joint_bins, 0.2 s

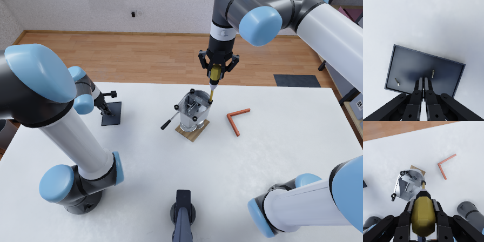R joints 25 -3 91 87 90 35, 424 -102 366, -2 -1 -100, -18 -98 1, 34. L joints -23 7 138 144 81 -89, 474 411 30, 6 -14 -99, -91 -41 0, 2. Camera -91 2 850, 53 2 -85, 3 -100 0

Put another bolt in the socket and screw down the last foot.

128 128 129 129 128 128 73 128 128 128 128 128 128 0
